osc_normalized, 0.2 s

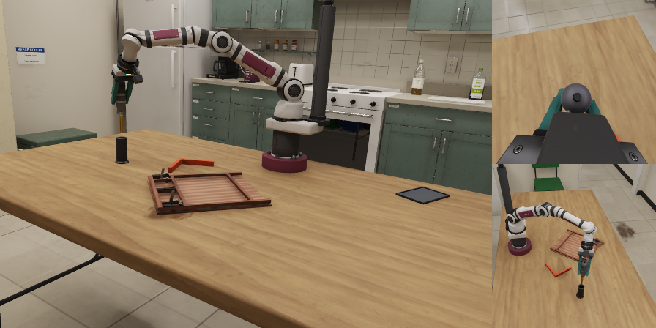R 359 -486 226, -19 -51 -84, -94 34 0, 35. Camera 1334 661 406, -82 -51 -26, -54 84 5

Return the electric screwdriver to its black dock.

[0.000, -0.001, -0.034, 0.000, 0.000, 0.000, 0.37]
